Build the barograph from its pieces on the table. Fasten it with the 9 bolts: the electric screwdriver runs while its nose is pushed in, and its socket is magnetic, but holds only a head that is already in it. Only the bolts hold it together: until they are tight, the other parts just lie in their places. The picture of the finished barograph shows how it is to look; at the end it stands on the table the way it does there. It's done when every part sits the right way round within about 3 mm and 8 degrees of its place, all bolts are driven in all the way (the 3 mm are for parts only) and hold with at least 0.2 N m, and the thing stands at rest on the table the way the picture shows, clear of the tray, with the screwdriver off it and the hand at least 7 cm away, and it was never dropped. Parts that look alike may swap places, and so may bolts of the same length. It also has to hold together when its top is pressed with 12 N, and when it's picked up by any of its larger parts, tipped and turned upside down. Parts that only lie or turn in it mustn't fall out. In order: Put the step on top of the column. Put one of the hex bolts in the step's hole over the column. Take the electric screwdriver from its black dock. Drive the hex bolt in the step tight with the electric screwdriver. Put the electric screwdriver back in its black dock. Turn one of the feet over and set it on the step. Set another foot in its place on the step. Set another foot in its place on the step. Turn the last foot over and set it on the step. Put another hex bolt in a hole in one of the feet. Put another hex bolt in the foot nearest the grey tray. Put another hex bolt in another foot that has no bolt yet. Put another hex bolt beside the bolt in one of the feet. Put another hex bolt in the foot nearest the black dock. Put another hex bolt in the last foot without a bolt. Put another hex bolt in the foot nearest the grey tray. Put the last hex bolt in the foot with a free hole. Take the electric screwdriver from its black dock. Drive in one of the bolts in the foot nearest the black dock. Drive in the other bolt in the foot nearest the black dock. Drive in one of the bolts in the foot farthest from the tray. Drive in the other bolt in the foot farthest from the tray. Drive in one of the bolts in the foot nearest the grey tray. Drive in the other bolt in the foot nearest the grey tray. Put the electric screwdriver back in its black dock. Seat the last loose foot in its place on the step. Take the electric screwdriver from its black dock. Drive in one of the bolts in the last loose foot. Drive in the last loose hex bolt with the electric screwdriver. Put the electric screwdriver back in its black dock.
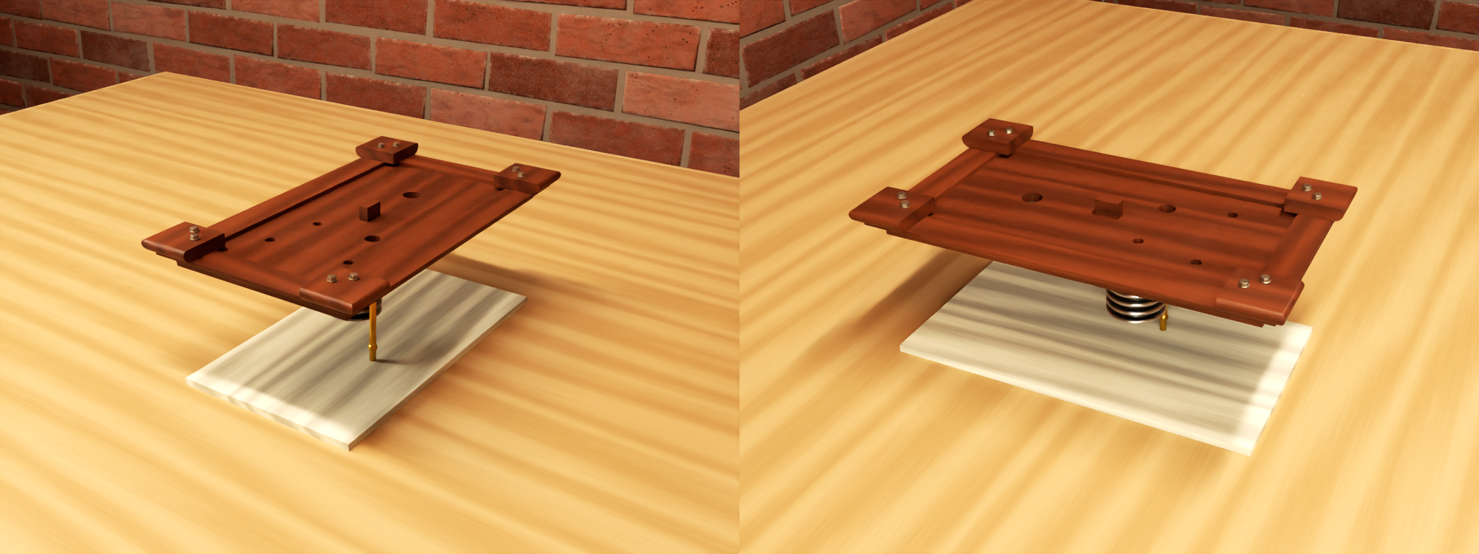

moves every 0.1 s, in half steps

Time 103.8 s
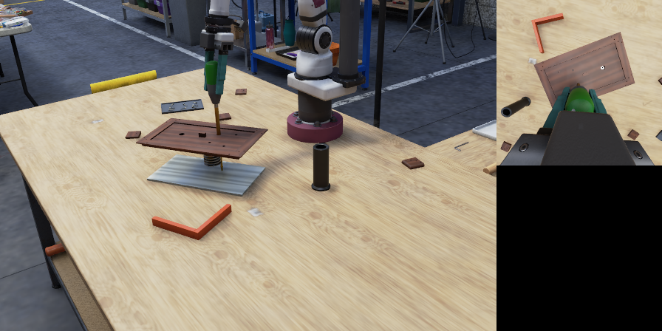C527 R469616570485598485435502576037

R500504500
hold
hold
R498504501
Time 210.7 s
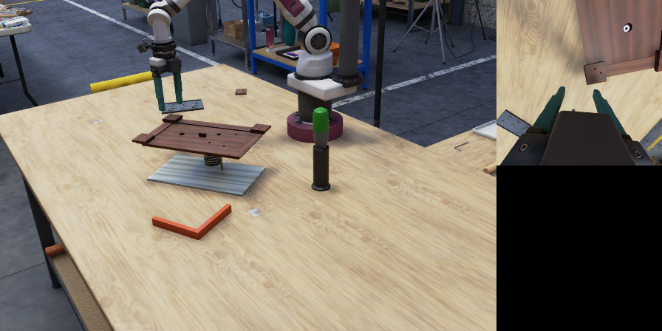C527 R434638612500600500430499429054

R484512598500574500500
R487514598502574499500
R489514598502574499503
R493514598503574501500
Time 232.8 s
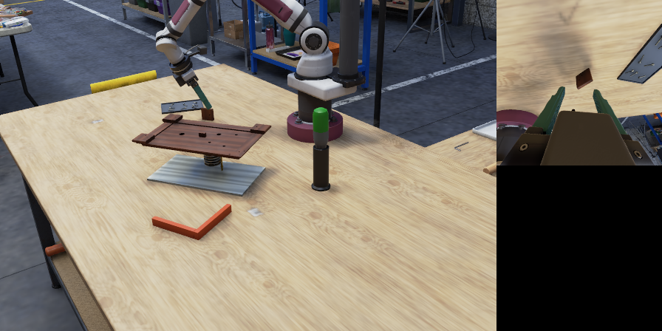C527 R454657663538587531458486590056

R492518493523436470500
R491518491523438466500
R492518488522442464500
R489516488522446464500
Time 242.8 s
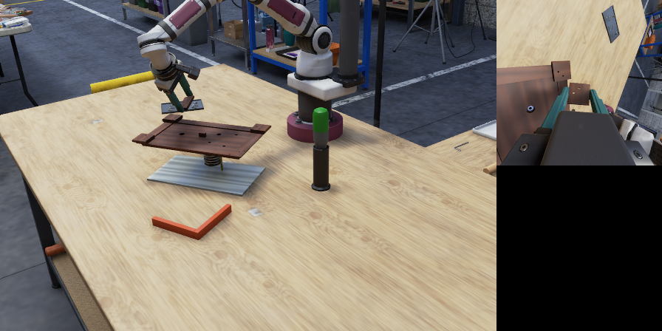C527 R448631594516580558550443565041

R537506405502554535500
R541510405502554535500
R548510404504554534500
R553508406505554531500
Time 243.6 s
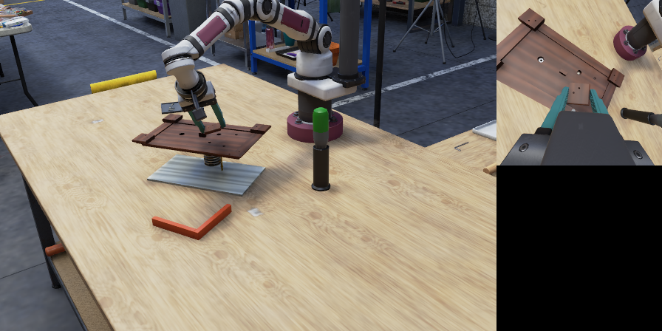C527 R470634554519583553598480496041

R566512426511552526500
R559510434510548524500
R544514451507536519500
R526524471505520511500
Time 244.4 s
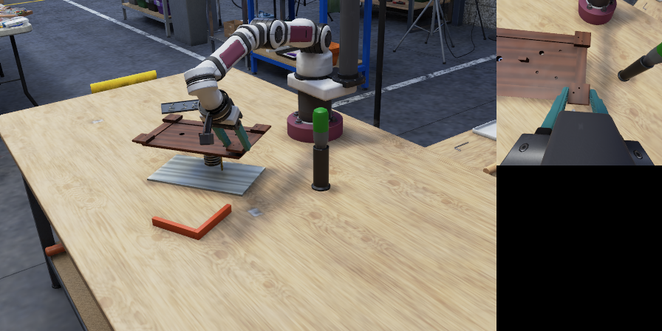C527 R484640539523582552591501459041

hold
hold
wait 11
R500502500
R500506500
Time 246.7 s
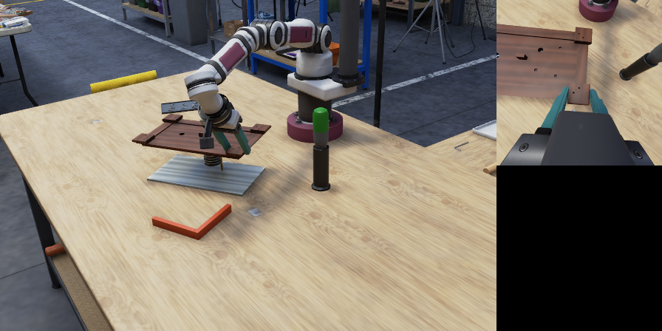C527 R484642539522582552591501460041

hold
hold
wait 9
R501502497499500498514
R501502497499500498509
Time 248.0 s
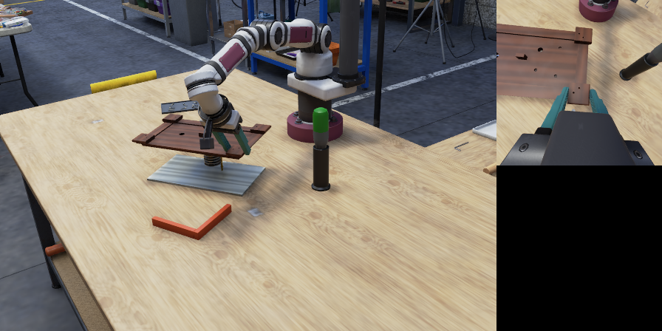C527 R484642539523582552592500460041

hold
R498500501
hold
hold
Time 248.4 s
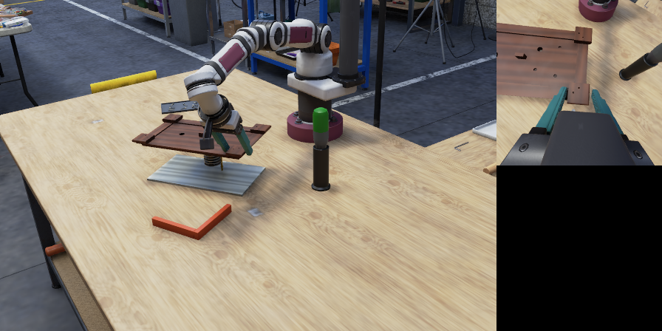C527 R484643538523582552592500460050

hold
hold
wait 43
R499492498
R496484496
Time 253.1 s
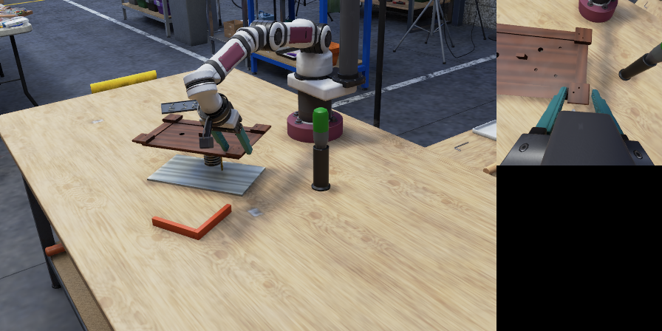C527 R483641538523583552592500460050

R497480495
R497482495500500500503
R480490505495492494500
R462496522488484486493
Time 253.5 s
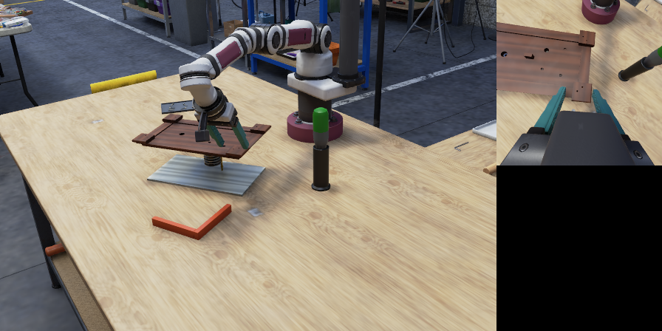C527 R480638539524583550593496464053

R443494538480474479500
R429492545474466475486
R422492551471462474500
R420494554470460477496
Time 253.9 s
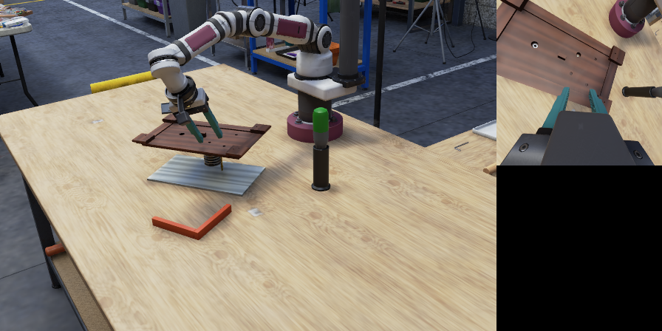C527 R465637549528587539596473491035

R414494557469458480500
R414494560470456481496
R418496564471456483500
R427498568470456486495
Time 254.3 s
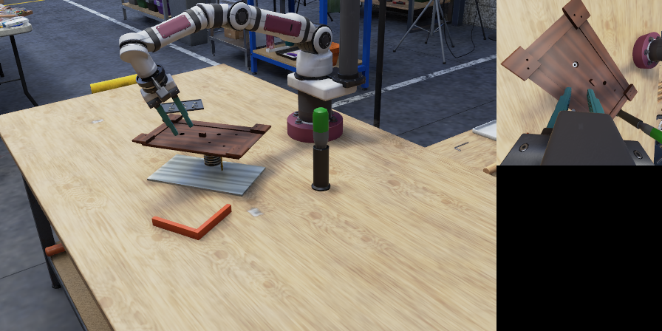C527 R447636563530591528588462529026

R432496573470456490500
R435492576472456494496
R438494576475456495500
R440496580476456497496
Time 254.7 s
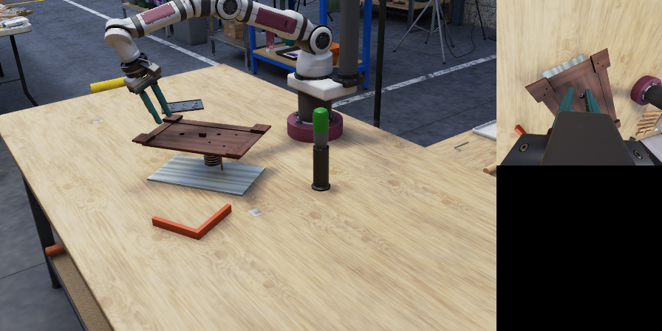C527 R433635580528595517570468564018

R442496581477456498500
R443496583478456500500
R448500587479454502500
R452506592479454504496
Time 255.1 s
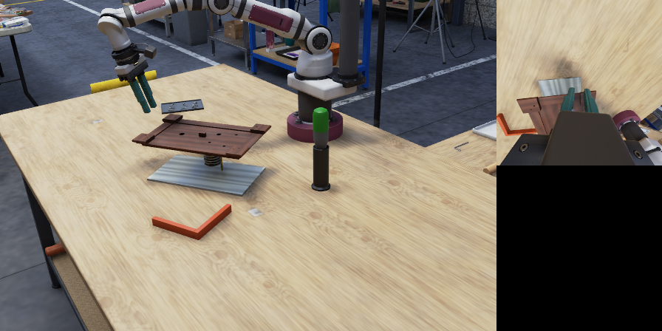C527 R422634599524597508544482588014

R459512595483454506500
R465514599484454508500
R472516599486456507500
R476520598488456508500
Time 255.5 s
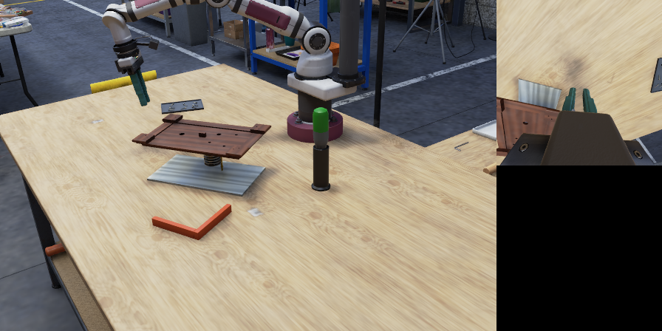C527 R414638620517599502513496599014

R480520593489456510500
R483518594491456509500
R484520598494456510500
R485526599495458512500
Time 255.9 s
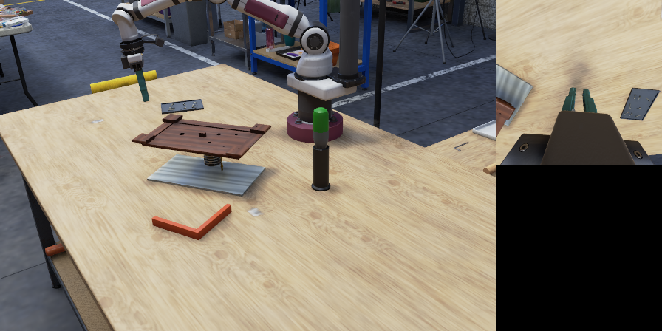C527 R411643641510600498479503598014

R489526602496458511500
R493526602499456512500
R501526600499456512500
R510528600501458511500
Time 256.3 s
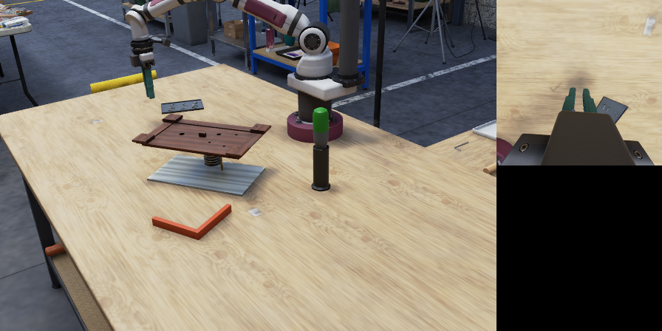C527 R410648661503600498452503588014

R516528597504460512500
R517528595505460511500
R518530594507458510500
R520534593507458510500
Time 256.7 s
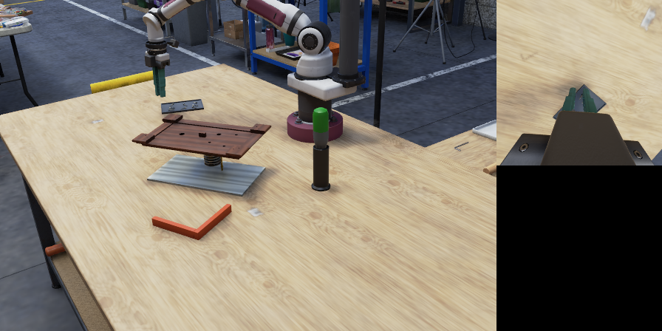C527 R414655685494600500425496566014

R521536595509460509500
R523536594510462506500
R520532584510466506500
R516528568509472504500
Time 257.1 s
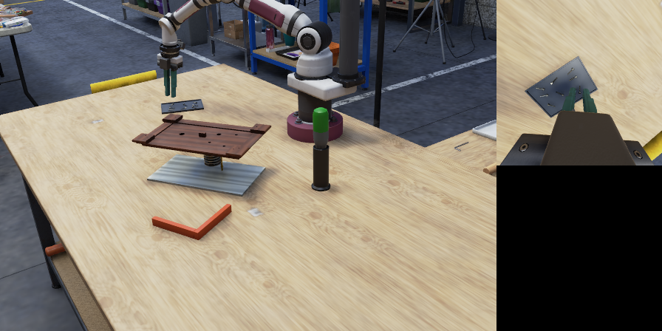C527 R419662704489599503410488543014

R510530542506482504500
R505532518
R500522504503498501500
hold
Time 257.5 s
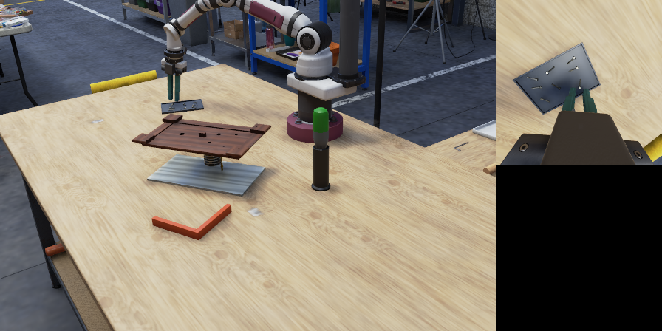C527 R420668708487599504408486537014

R499500498
hold
hold
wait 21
R500502500
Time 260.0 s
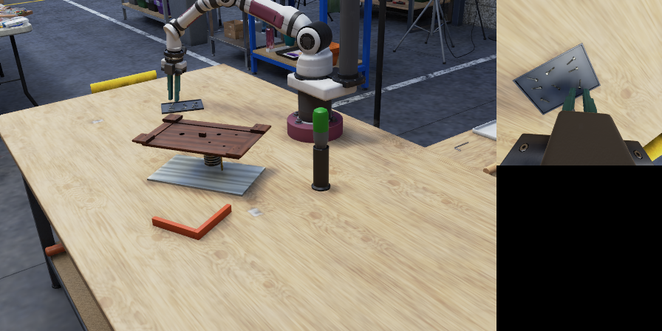C527 R420667707487599505408486537014

R498506501500496500500
R498510501500494500500
R498512501
R498512501
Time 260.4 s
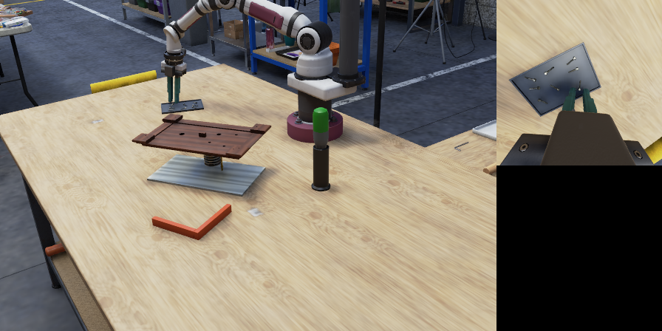C527 R420670708487599504407487535014

R500512500
R500510500
hold
R500502500500500500486
hold
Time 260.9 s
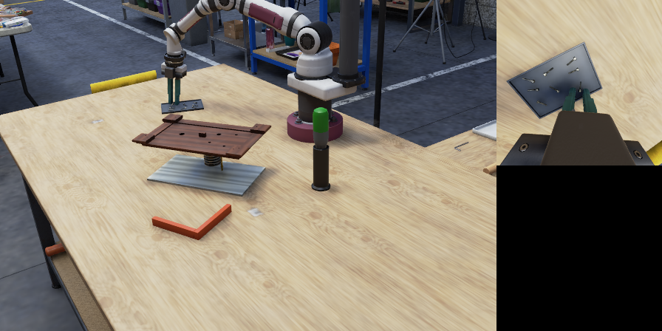C527 R420671708487599504407487535014

hold
hold
hold
hold
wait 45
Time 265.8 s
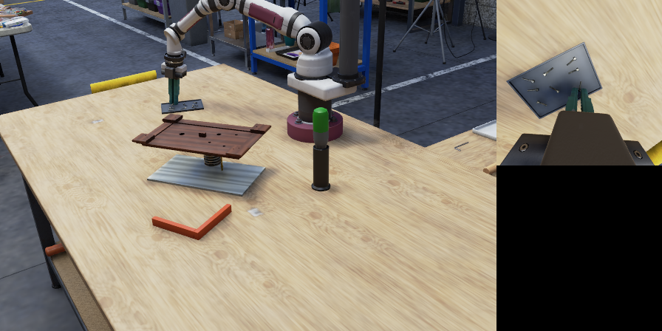C527 R420671708487599504407486535006

R500496500
R504482500
R504468491498502501500
R503464471495506503500
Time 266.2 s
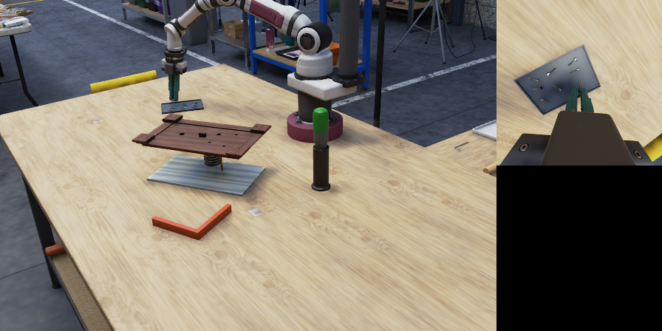C527 R420666706486599504408486536006

R498466447489512505500
R492468419481520507500
R489468403475524508500
R490468397472526507500
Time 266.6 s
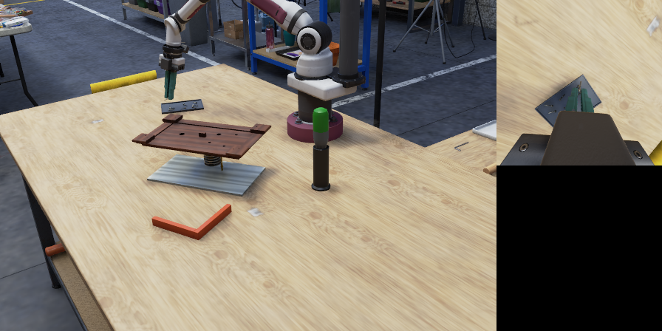C527 R419660691481598495414486549006

R492468396471526504500
R494466395468526503500
R498466394467526501500
R504466393465526498500
